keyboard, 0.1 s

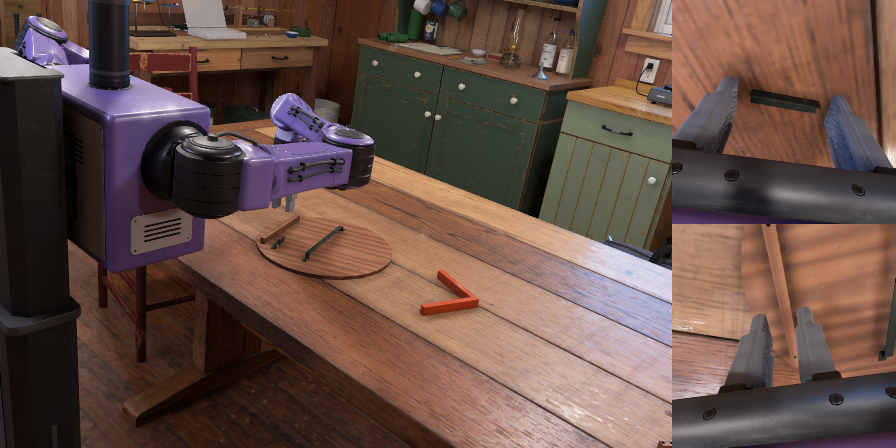R -55 562 1434, 0 100 0, 92 0 -40, 24. L -316 627 1484, 0 100 -1, 96 0 28, 75. Base. Camera 639, 5 38 92, 99 -12 0

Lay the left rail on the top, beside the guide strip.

L> x40
